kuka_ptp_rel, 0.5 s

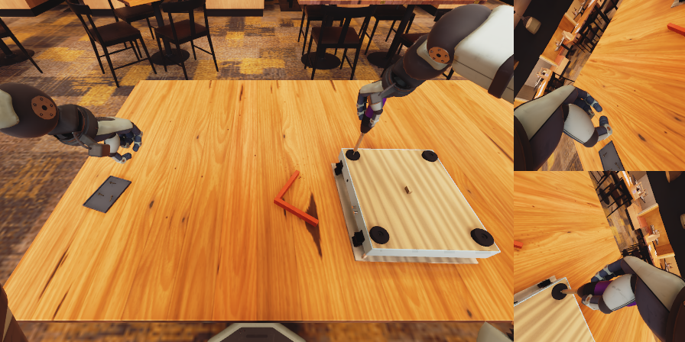R joints 137 35 49 80 58 -17 -61, 596 -276 207, -5 -16 -99, 96 25 -9, 24, tips 13 16 105, 18 52 106, 3 54 106, -10 45 102. L joints 162 -11 -38 119 -47 -14 -17, 472 268 204, 0 0 -100, -97 26 0, 4, tips 14 -28 90, 15 -51 92, 5 -36 62, -8 -34 56. Torso joints 587. Base. Head 0 50. Camera 132 -1 556, 64 0 -77, 0 -100 0

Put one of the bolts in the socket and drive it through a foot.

R: PTP_REL {A1 -0.26, A2 0.14, A3 -0.02, A4 0.37, A5 -0.27, A6 0.39, A7 0.23}
R: GRIP(9.3)
L: GRIP(3.8)
